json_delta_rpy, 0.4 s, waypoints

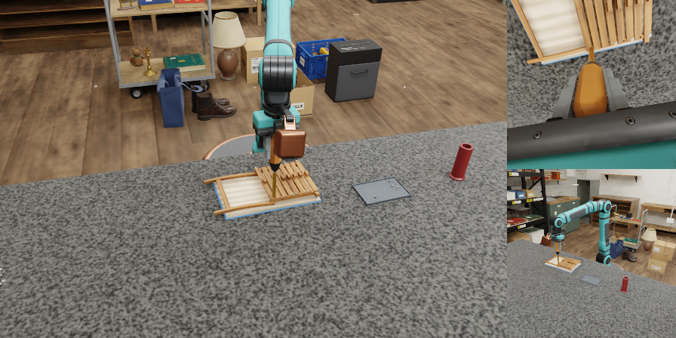R 560 -344 184, 0 0 -100, 27 96 1, 31. Base. Camera 1378 -929 855, -69 43 -58, 53 85 0

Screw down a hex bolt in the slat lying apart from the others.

{"arm": {"position": {"x": -0.2, "y": 1.0, "z": -3.4}, "rotation": {"roll": -0.1, "pitch": 0.1, "yaw": 0.0}, "grip": 0.19}}
